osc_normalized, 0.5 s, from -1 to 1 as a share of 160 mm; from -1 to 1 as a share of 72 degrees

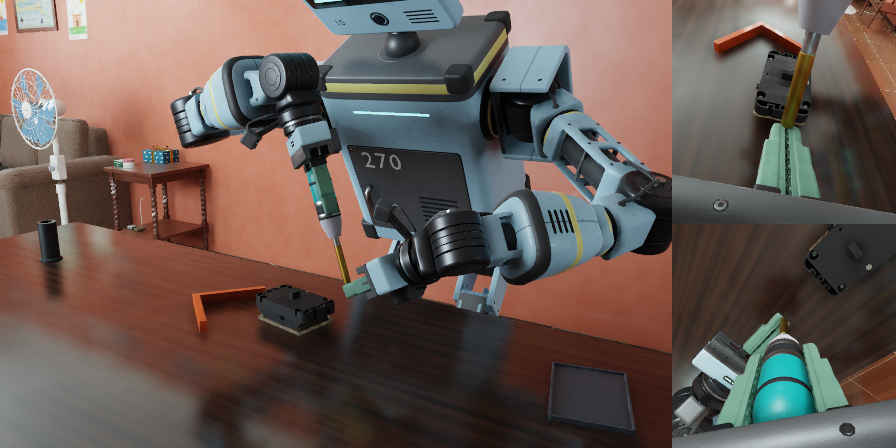R 493 74 208, 4 35 -93, -65 -71 -29, 35. L 500 129 90, -14 -85 -51, -99 16 0, 1. Base. Camera 1237 604 414, -80 -55 -25, -57 82 -1

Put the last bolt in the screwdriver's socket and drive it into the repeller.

[0.000, 0.000, 0.000, 0.000, 0.000, 0.000, 1.00, 0.001, 0.000, -0.004, 0.000, 0.000, 0.000, 0.78, 0.000, 0.000, 0.000]
